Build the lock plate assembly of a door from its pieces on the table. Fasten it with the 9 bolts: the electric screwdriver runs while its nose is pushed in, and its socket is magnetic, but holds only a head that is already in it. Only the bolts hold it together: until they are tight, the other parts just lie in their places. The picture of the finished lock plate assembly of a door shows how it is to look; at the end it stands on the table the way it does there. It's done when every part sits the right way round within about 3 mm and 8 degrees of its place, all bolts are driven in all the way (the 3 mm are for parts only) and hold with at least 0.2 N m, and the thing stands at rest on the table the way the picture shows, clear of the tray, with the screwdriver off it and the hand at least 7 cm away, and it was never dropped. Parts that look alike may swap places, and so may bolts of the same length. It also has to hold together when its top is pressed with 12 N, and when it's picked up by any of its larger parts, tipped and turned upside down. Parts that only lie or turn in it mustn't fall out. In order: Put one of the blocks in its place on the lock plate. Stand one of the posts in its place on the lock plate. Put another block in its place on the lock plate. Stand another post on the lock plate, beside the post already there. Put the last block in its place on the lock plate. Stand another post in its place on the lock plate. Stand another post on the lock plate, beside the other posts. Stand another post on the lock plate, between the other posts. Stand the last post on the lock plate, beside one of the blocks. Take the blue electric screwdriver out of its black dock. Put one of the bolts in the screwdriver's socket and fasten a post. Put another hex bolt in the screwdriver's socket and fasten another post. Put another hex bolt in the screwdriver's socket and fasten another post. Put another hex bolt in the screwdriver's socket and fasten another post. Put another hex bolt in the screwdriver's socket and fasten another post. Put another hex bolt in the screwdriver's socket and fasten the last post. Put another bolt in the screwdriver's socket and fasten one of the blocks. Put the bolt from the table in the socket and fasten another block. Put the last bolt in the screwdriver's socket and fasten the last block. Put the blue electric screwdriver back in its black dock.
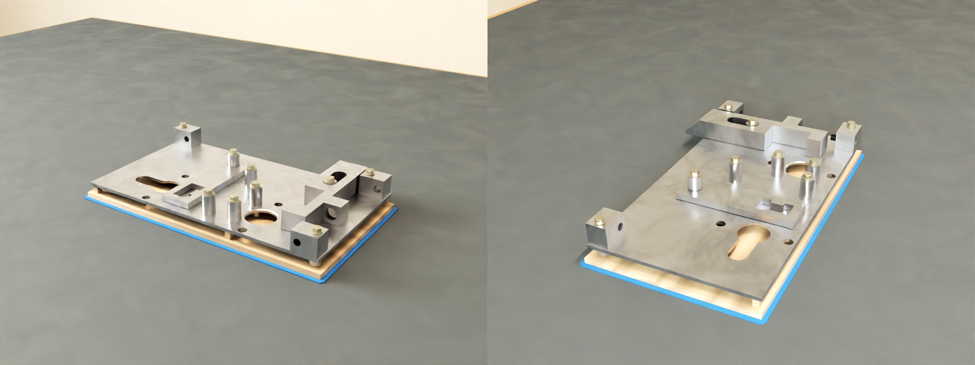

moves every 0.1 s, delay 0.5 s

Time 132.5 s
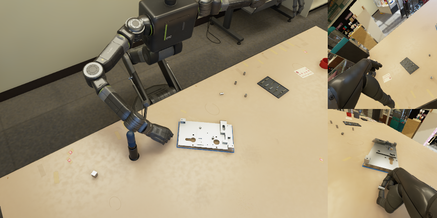C550 R503765430511593534596500471002t518533606i519557607m507544572r490540564l479539558e422706473 L658672561499600501446499584096t515512623i521394624m504394625r487393622l472396602e638689622

Rr499501499
hold
hold
hold
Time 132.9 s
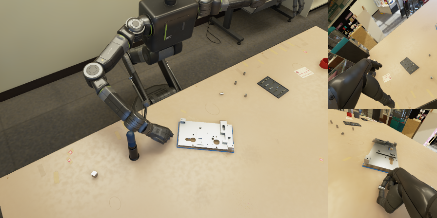C550 R503765430511593534596500472001t518534606i519557608m507544569r491540562l479540556e423713475 L658672561499600501446499584096t515512623i521394624m504394625r487393622l472396602e638689622

hold
hold
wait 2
R499498501
R500492501
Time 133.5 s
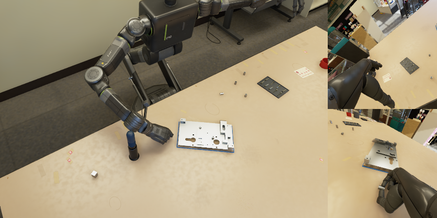C550 R503765430511593534596500471001t518534606i519557608m507544568r490541561l479540555e423715475 L658672561499600501446499584096t515512623i521394624m504394625r487393622l472396602e638689622

R500484500
R501475500497501500500
R502472500494501502500t500502499
R507471498490501503500
R513475496487502504500
R518480495484503505500
R522484495483502506500
